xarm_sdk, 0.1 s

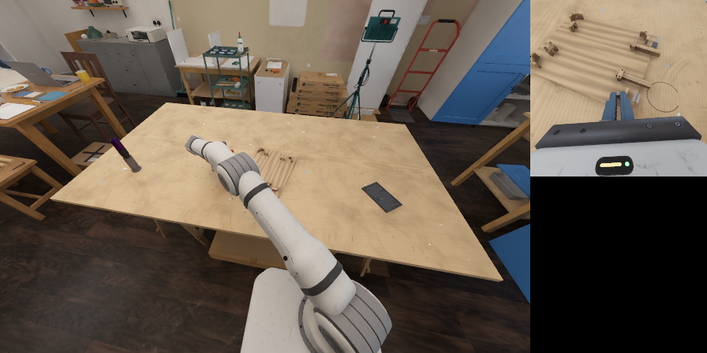R 562 408 47, 10 -69 -71, -97 -21 7, 6. Base. Head 10 48. Camera 1 164 675, 66 12 -74, 18 -98 0
arm.set_servo_cartesian([562.2, 408.1, 47.1, 174.5, -44.2, -73.7])
arm.set_gripper_position(47)
base.move(0.0, 0.0, 0.0)
head.move(10.5, 47.9)

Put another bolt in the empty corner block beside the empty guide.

arm.set_gripper_position(0)
base.move(0.1, 0.0, 0.0)
